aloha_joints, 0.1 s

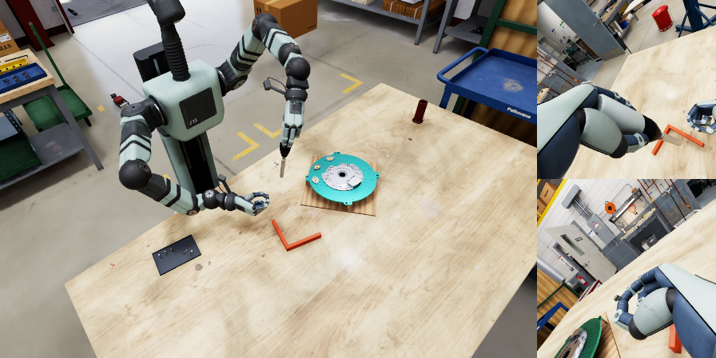R joints 97 31 30 103 -60 29 -3, 569 -38 139, 28 96 4, 96 -28 -4, 0, tips 15 34 90, 16 44 92, 5 37 53, -9 36 47. L joints 146 11 31 72 -1 -45 -23, 590 34 354, -5 -20 -98, -77 63 -9, 27, tips 13 -19 104, 20 -59 105, 5 -58 105, -8 -36 47. Torso joints 630. Base. Camera 1154 -475 983, -55 42 -72, 66 75 -7
[2.541, 0.195, 0.540, 1.255, -0.014, -0.793, -0.401, 0.34, 0.013, -0.019, 0.104, 0.020, -0.059, 0.105, 0.005, -0.058, 0.105, -0.008, -0.036, 0.047, 1.686, 0.539, 0.531, 1.793, -1.042, 0.512, -0.055, 0.00, 0.015, 0.034, 0.090, 0.016, 0.044, 0.092, 0.005, 0.037, 0.053, -0.009, 0.036, 0.047, 0.630, 0.000, 0.000, 0.000]

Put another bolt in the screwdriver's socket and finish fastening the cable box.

[2.545, 0.188, 0.548, 1.251, -0.012, -0.796, -0.391, 0.15, 0.016, -0.049, 0.093, 0.018, -0.043, 0.100, 0.005, -0.046, 0.100, -0.008, -0.036, 0.047, 1.582, 0.451, 0.604, 1.684, -1.128, 0.534, -0.073, 0.00, 0.017, 0.044, 0.085, 0.018, 0.033, 0.084, 0.005, 0.037, 0.053, -0.009, 0.036, 0.047, 0.630, 0.000, 0.000, 0.000]
